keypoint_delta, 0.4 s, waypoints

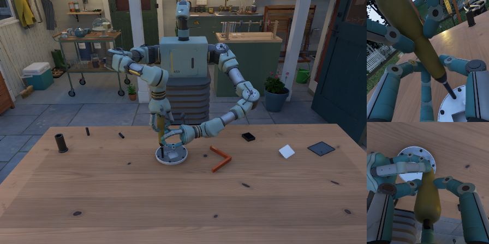R -108 595 955, 0 100 1, -97 0 25, 22, tips 0 -19 145, 18 9 144, -16 9 145. L -102 651 944, -94 0 -34, -34 0 94, 18, tips 0 30 146, 7 -8 142, -7 -8 142. Base. Camera 1545, -1 51 86, 100 1 0

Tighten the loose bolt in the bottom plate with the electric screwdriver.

R500504499487500505514500498t502529482i468480475m525481481 L500504500505500486495500514t500466481i491525486m510524487 B500500500
